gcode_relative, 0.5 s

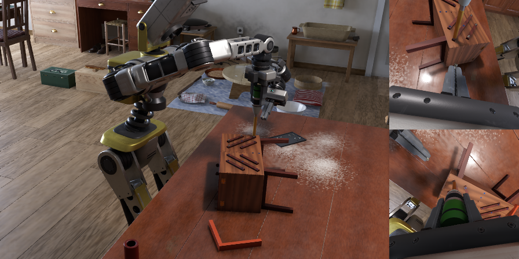R 412 115 301, 0 0 -100, 91 -41 0, 37. L 401 232 193, 0 -75 -66, -100 0 1, 2. Base. Camera 987 -1352 885, -45 79 -41, 86 50 2

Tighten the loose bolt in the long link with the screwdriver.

T1 G91 G1 X-0.1 Y-0.5 Z-3.9 A0.0 B0.0 C0.0 S0.0
T2 G91 G1 X0.0 Y0.0 Z0.0 A0.0 B0.0 C0.0 S0.4
